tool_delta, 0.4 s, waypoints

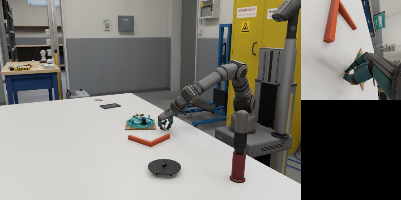R 66 435 1235, 0 91 42, -100 2 -4, 4, tips 13 27 104, 13 51 106, 5 36 62. Base. Camera 448, 0 23 97, 100 1 0

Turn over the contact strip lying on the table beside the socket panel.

R500500501501500500498t500503500i500498500m500500500 B500499500
